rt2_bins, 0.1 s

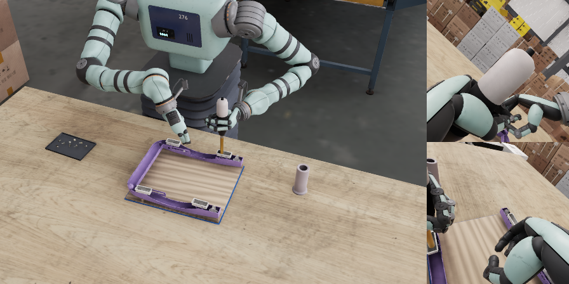R 404 175 149, -35 16 -92, 76 62 -18, 2, tips 15 29 90, 15 50 91, 5 37 62. L 350 220 191, 50 -87 2, -87 -50 4, 0, tips 13 -31 102, 17 -37 103, 4 -35 101. Base. Camera 1477 688 1132, -71 -28 -64, -37 93 1

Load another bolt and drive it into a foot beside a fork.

0 128 128 128 128 128 128 248 128 128 128 128 128 128 128 128 128 128 128 128 128 128 128 255 128 128 128 128 128 128 128 128 128 128 128 128
